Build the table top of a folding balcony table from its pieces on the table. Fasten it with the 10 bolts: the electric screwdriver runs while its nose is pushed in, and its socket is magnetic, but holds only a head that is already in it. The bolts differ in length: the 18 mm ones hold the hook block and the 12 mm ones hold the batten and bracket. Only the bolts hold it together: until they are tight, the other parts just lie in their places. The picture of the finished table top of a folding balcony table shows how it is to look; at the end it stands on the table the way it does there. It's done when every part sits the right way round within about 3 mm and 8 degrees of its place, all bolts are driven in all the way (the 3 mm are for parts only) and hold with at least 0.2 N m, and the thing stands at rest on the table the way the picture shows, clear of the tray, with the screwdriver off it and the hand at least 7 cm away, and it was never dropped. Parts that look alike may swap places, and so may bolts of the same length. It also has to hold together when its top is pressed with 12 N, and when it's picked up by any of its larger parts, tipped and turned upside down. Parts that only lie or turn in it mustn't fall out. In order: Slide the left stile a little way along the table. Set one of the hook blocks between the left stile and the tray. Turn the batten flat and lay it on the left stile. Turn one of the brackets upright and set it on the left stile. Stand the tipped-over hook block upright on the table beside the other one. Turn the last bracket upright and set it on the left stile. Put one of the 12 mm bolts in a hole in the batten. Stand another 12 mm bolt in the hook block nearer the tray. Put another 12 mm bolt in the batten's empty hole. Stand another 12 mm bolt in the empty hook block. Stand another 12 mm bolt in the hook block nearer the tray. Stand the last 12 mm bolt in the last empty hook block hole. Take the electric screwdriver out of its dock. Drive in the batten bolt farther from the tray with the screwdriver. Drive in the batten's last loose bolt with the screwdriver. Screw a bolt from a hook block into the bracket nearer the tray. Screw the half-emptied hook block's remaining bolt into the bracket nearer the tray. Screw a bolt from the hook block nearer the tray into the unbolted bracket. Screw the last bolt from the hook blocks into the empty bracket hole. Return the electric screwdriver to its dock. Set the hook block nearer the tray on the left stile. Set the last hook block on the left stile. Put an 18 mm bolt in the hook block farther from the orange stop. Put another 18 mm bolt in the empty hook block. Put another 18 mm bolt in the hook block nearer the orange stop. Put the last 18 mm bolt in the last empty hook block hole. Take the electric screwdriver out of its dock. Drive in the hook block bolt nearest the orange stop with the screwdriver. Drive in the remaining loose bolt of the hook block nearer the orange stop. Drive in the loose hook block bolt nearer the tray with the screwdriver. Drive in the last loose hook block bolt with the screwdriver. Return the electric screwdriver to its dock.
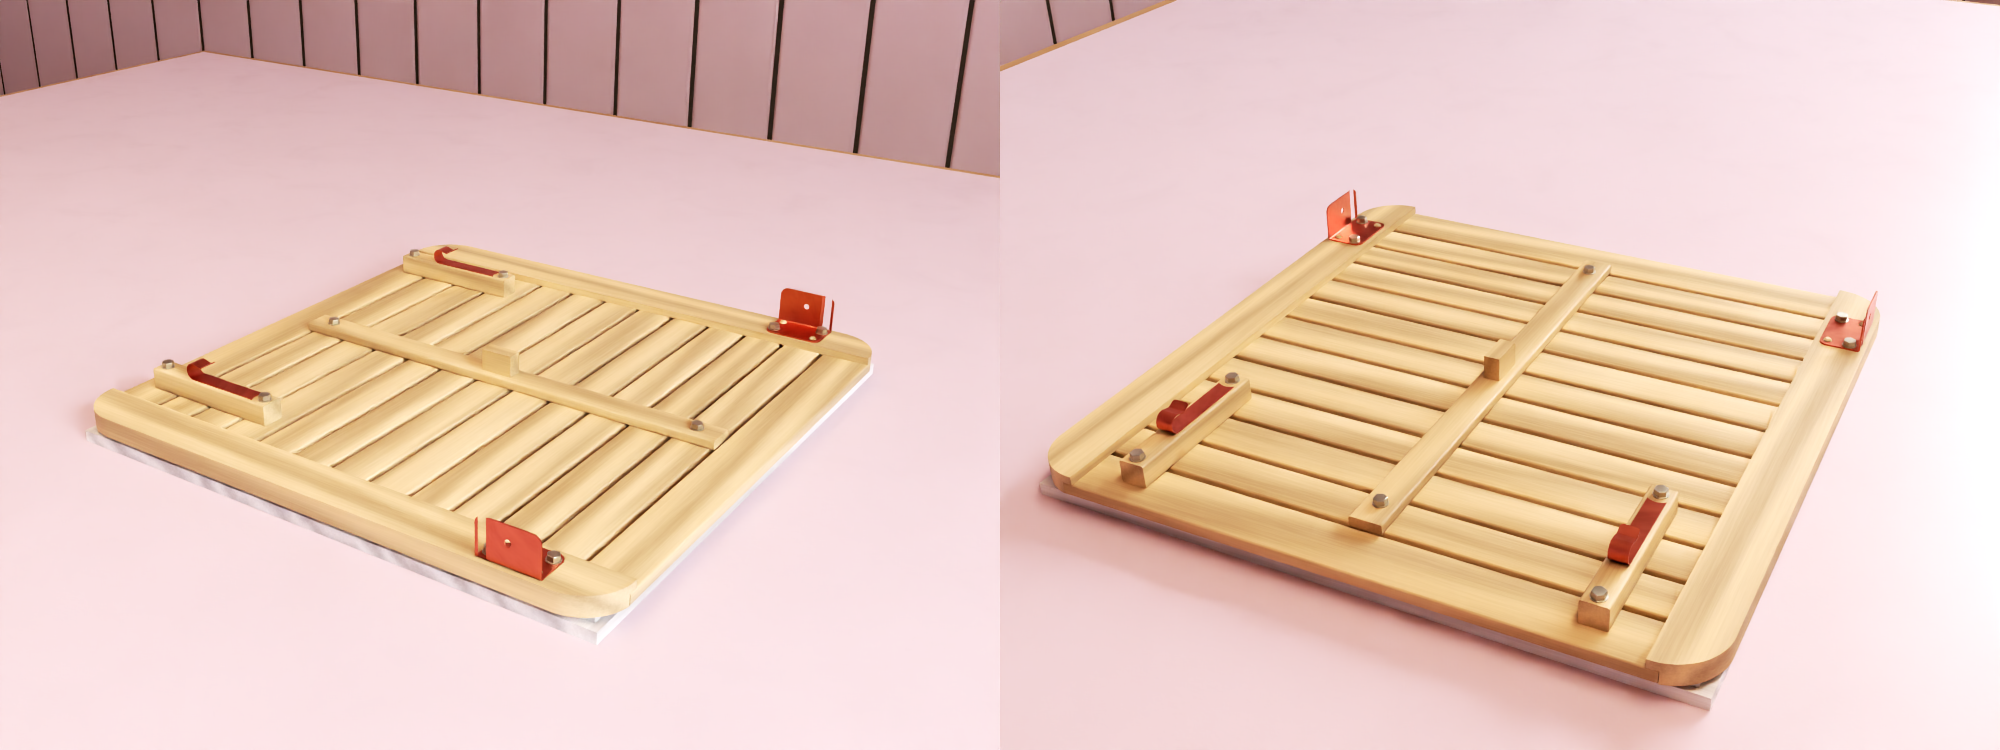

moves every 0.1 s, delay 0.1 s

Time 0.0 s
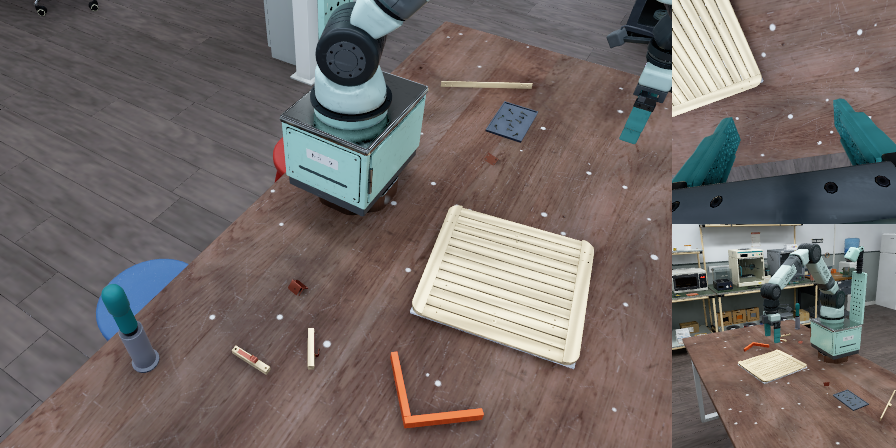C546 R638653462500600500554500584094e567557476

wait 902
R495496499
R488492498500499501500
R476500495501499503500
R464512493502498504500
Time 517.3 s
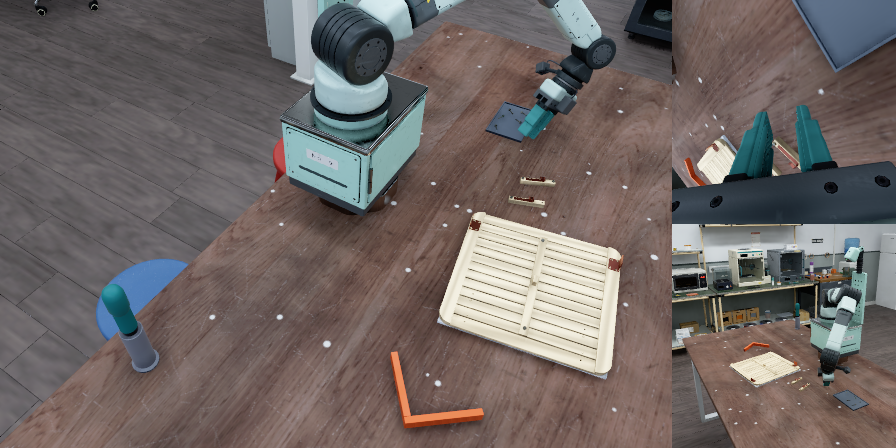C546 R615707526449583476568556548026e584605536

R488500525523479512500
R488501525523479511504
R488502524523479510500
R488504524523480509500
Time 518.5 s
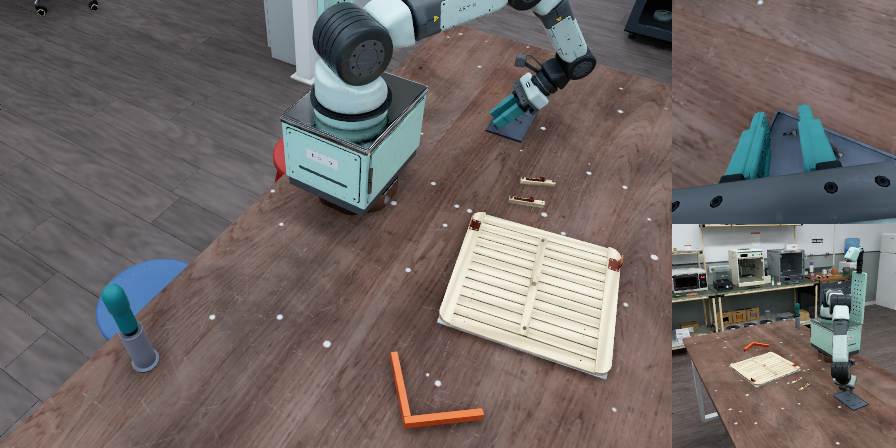C546 R604715549433574498498501600030e590614529

R500500500
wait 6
R500500500500500500490
hold
hold
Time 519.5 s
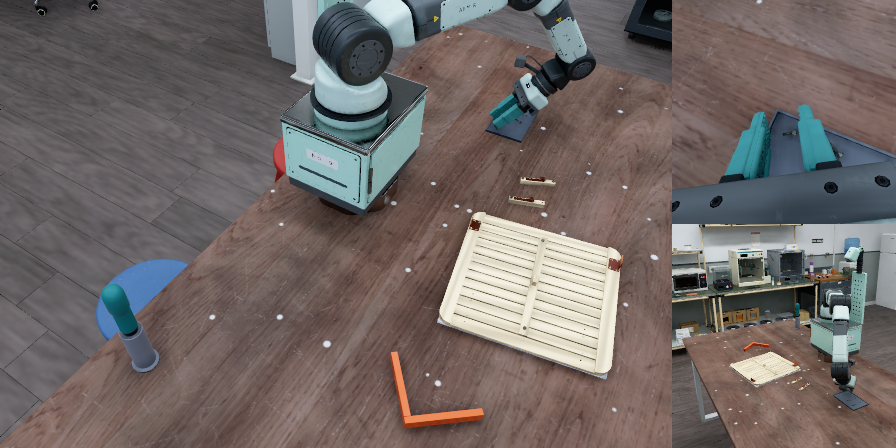C546 R604715550433574498499501600026e590614529

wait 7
R500501500
R499503501501500500500
R499505502
R499505501
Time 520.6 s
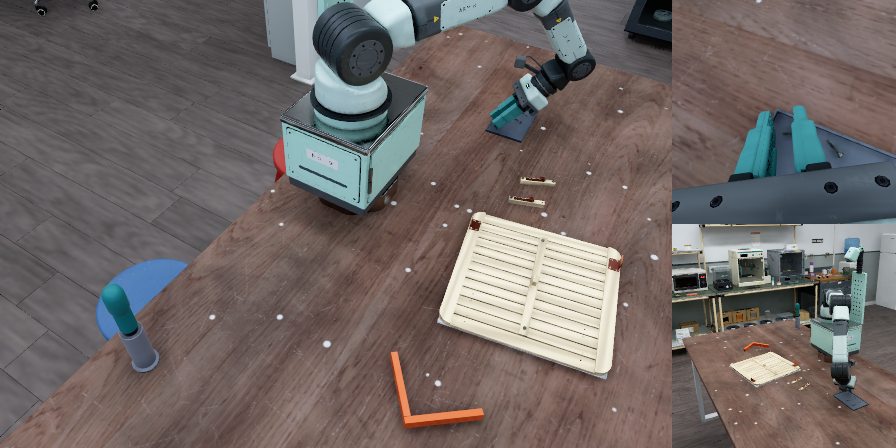C546 R604716550433574499499501600020e590614529

R500505501
R500505500
R500504500
R500503500
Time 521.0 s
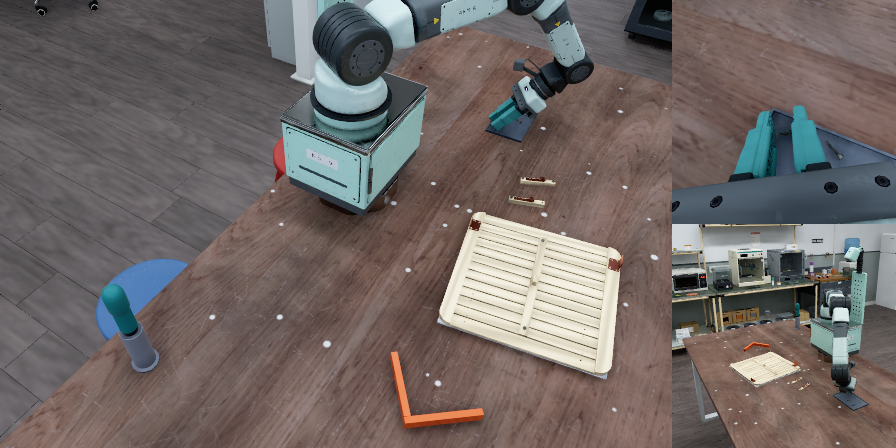C546 R603718550433574499499500600020e591616529

R500503500
R500503500
R500500500
hold
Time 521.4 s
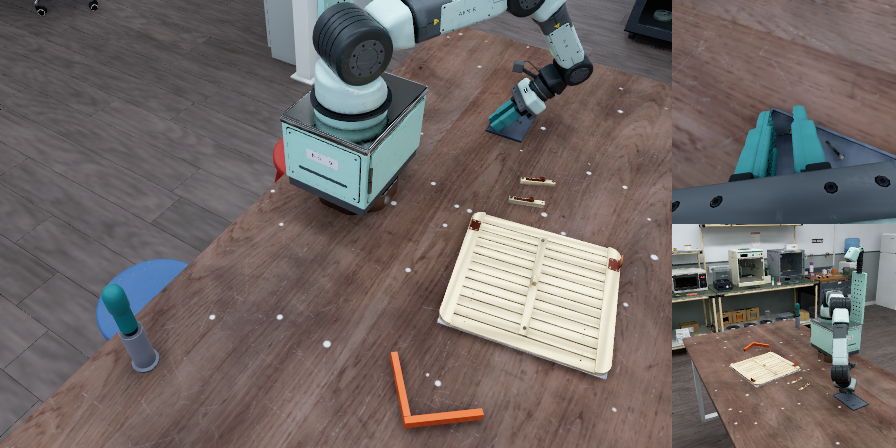C546 R603719550433574499499500600020e591617529

hold
hold
hold
R500500500500500500496
hold
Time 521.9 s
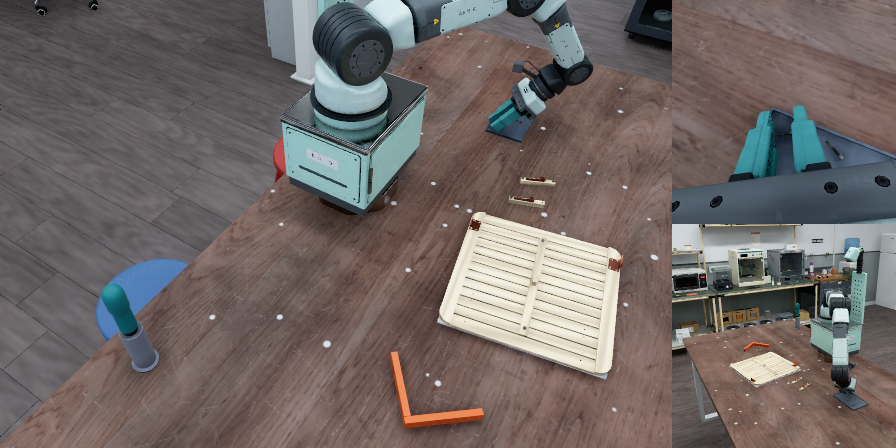C546 R603719550433574499499500600020e591617529

R500500500500500500496
hold
R500500500500500500496
hold
R500500500500500500496
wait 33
R500499500
R501493500
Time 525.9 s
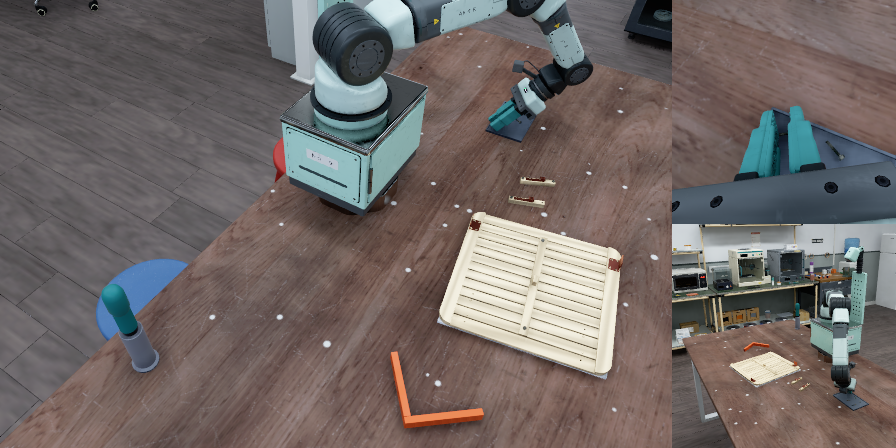C546 R603719550433574499499500600014e591617529

R503487499
R509488497
R514496495
R511504496
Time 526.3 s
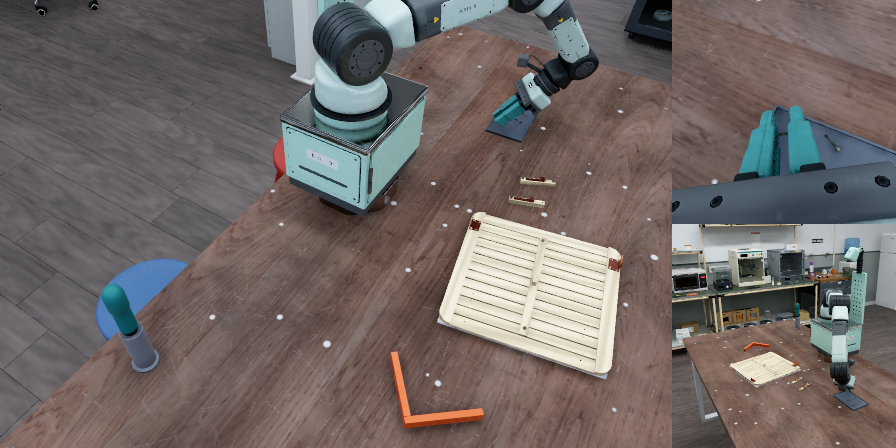C546 R606715549433574499499500600014e591615528

R504509498
R501508500
hold
hold
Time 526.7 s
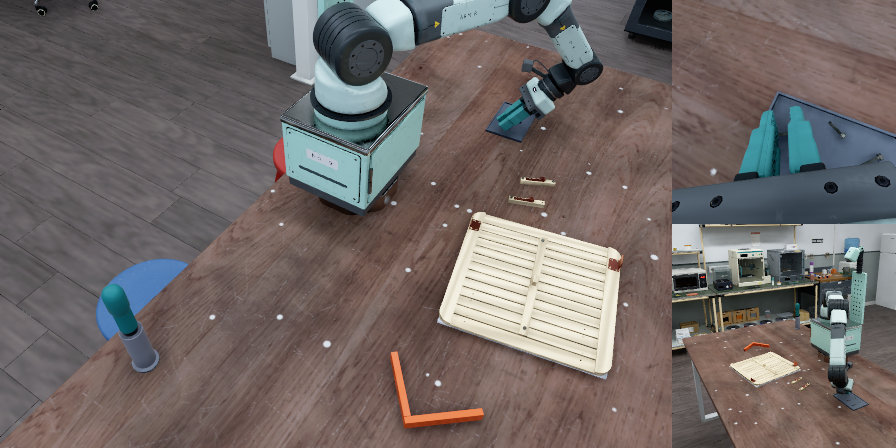C546 R608718548433574499499500600014e592619527

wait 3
R500501500
R501502500
R501503500
R500503500
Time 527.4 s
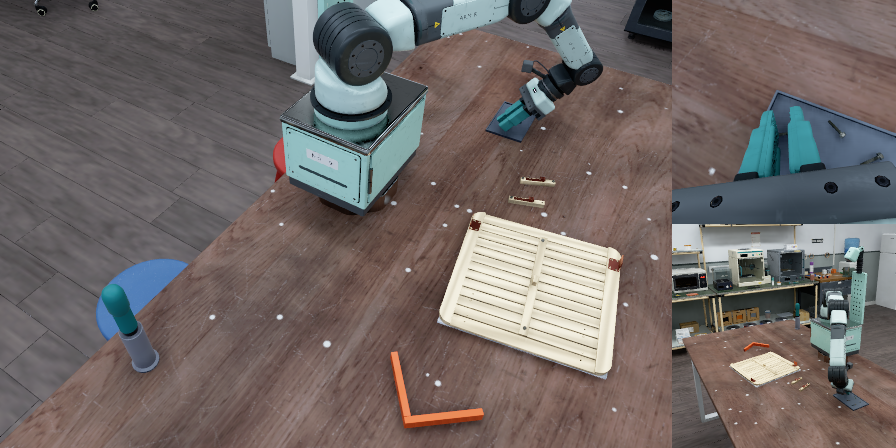C546 R608718549433574499499500600014e592620527

R500504500
R500504500
R500500500
hold
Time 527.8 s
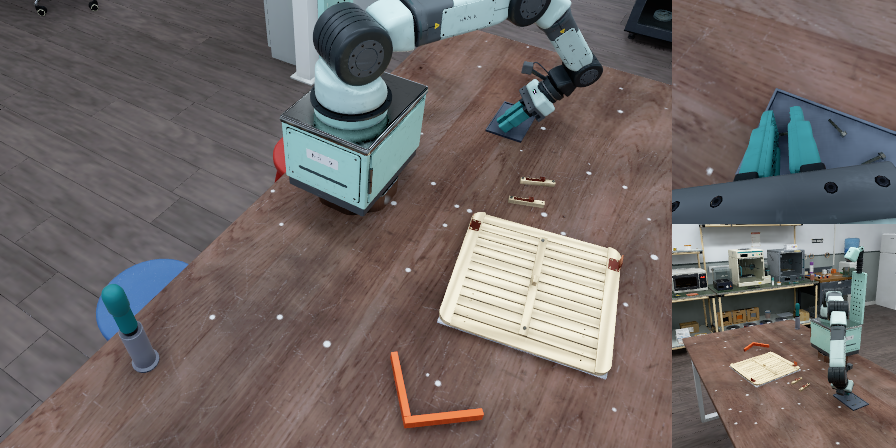C546 R608719549433574499499500600014e592621527

hold
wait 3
R500500500500500500514
R500500500500500500507
hold
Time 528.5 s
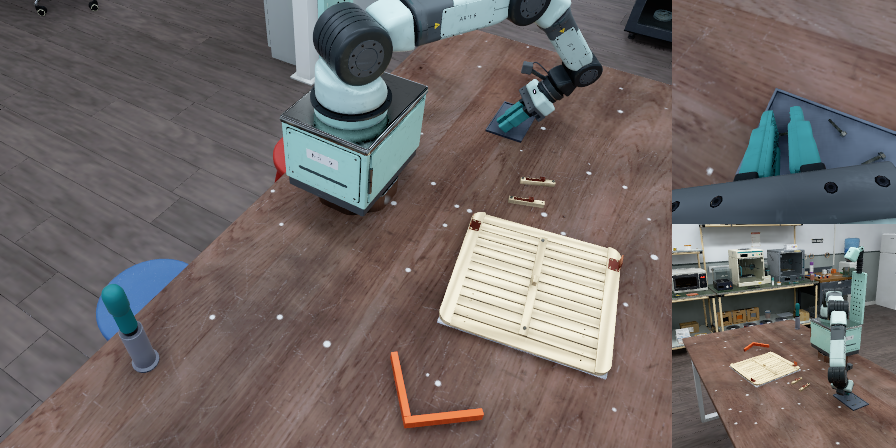C546 R608719549433574499499500600015e592621527

hold
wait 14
R500496500500499500500
R500488500500496499500
R500485500501490496500
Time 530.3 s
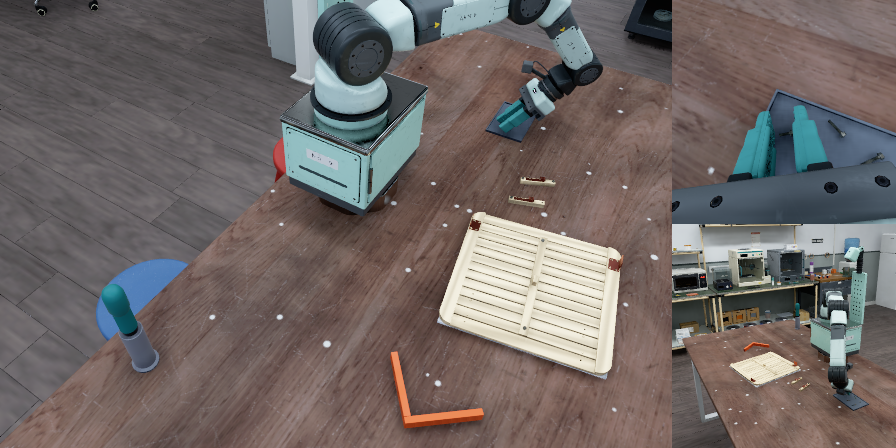C546 R608718548433574498498500600021e592620527

R501489499501481492500
R501495499500473491500
R501497500499469492500
R502497499498468494504
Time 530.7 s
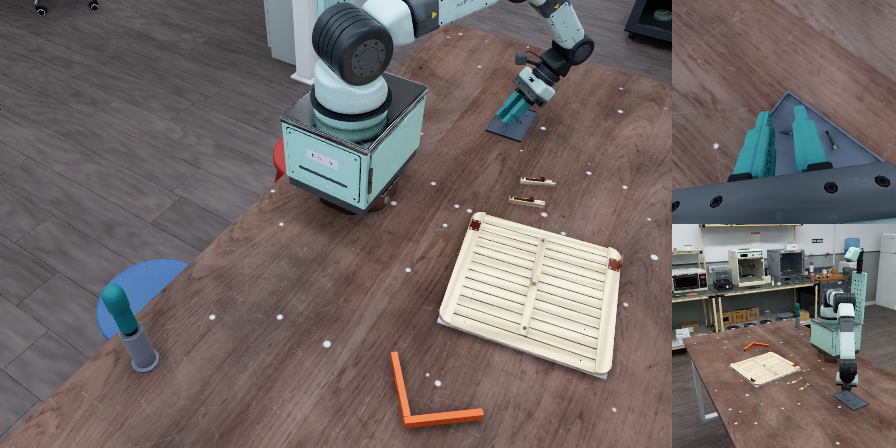C546 R609714548445581479467501594021e588612533

R503497499496468496500
R502498499494468498500
R501498499493469500500
R502498500491469502500
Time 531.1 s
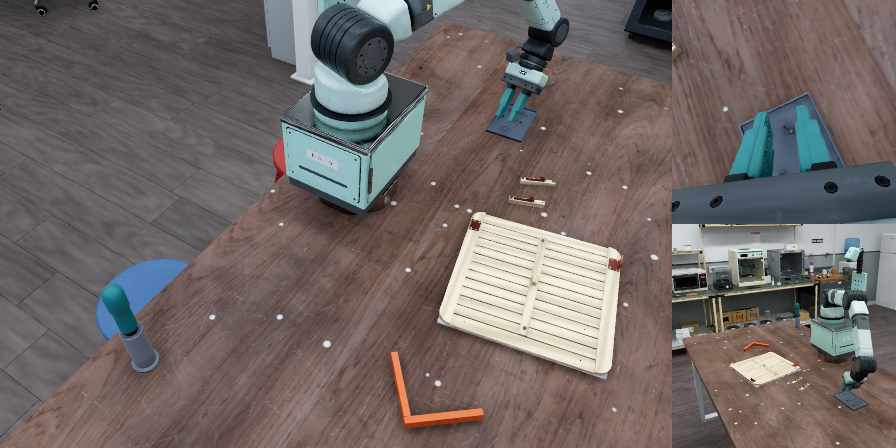C546 R610712548466581452427509567025e580609543

R502499500489470504500
R502499500488472506500
R502499500487473508503
R501500500486476508500
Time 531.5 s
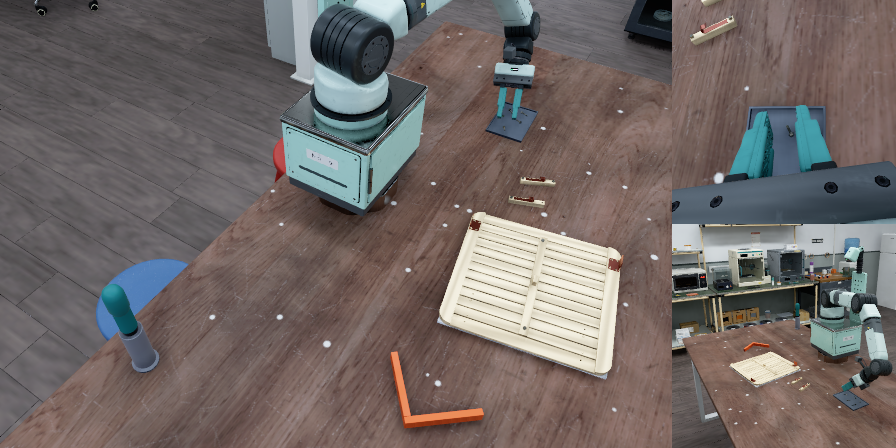C546 R611712548486569429404510528025e573614553

R501502501487481508500
R501504501490487506495
R500508500493491504500
R500508500497495502500
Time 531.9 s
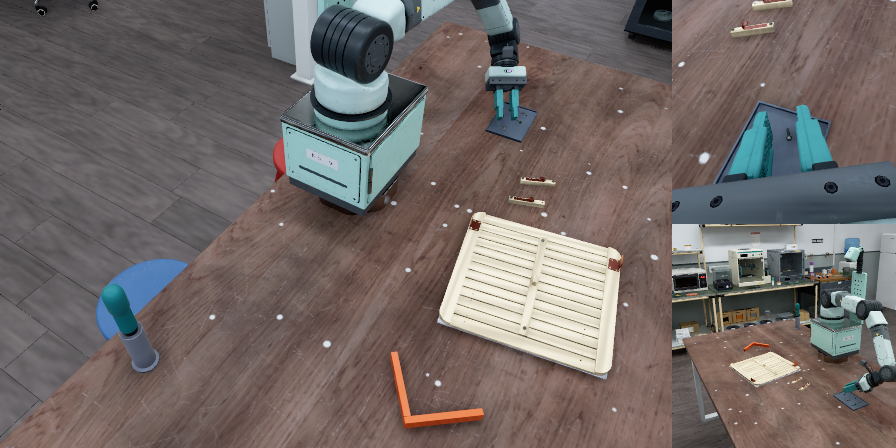C546 R611713548500555417400501501023e568622559

hold
R500500500500500500500
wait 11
R500500500500500500496
R500502500
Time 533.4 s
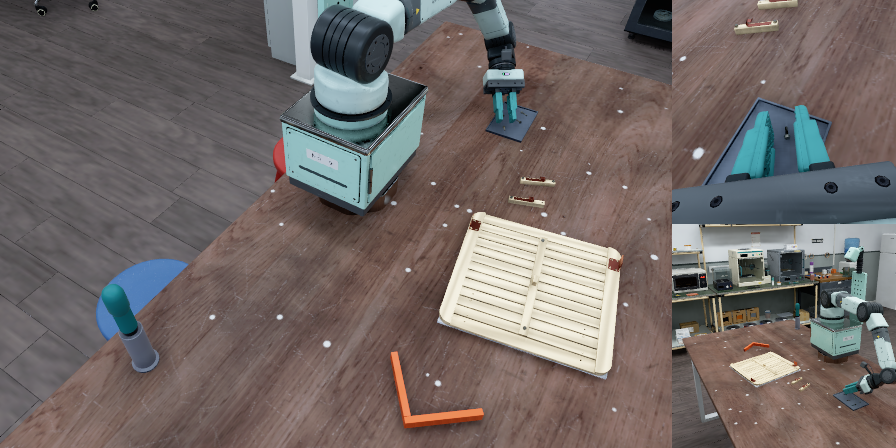C546 R611714548501554416400500499023e568625559

R500505500
R500506499500500500496
R500505499
R500505500500499500496
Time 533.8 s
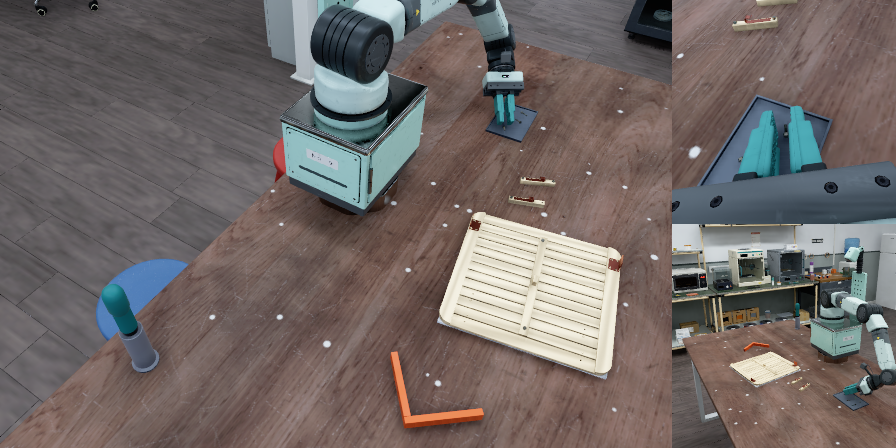C546 R611716548501554416400500499016e568627559

R500504500
R500503500
R500503500
R500504500
